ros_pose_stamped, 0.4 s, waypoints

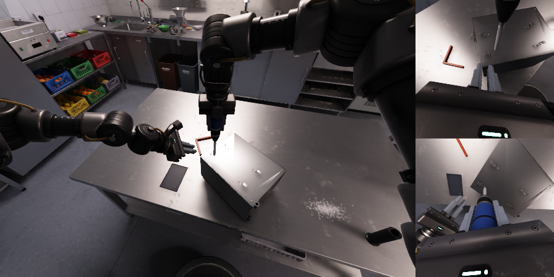R 546 -31 1137, 1 0 -100, 0 -100 0, 37. L 535 60 1026, 36 -64 -67, -93 -32 -19, 12. Base. Camera 130 0 1521, 68 0 -73, -1 -100 0
right_pose: {position: {x: 0.5464, y: -0.0309, z: 1.1375}, orientation: {x: 1.000, y: 0.000, z: 0.003, w: 0.002}}
right_gripper: {position: 0.0368}
left_pose: {position: {x: 0.5353, y: 0.0598, z: 1.0262}, orientation: {x: 0.724, y: -0.559, z: 0.371, w: 0.158}}
left_gripper: {position: 0.0120}
base: {forward: 0.0000, left: 0.0000, turn_left: 0.000}

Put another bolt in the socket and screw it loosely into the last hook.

right_pose: {position: {x: 0.5471, y: -0.0305, z: 1.1191}, orientation: {x: 1.000, y: 0.000, z: 0.004, w: 0.002}}
right_gripper: {position: 0.0004}
left_pose: {position: {x: 0.5352, y: 0.0599, z: 1.0264}, orientation: {x: 0.723, y: -0.560, z: 0.371, w: 0.160}}
